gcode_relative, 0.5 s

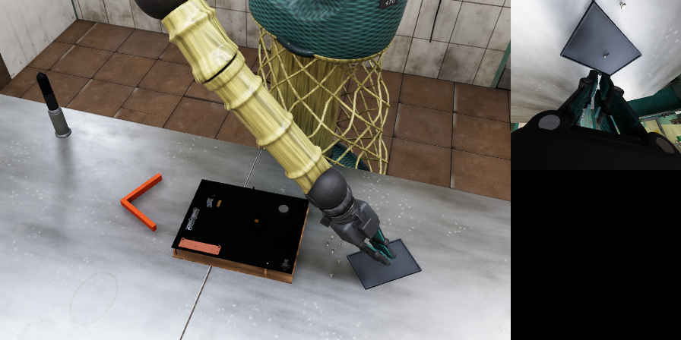R 691 -356 843, 44 45 -78, -30 89 34, 7. Base. Camera 1094 -893 1762, -60 33 -73, 48 88 0

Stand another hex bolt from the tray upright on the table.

G91 G1 X-2.9 Y-31.6 Z-9.8 A-9.4 B16.3 C-5.8 S8.0
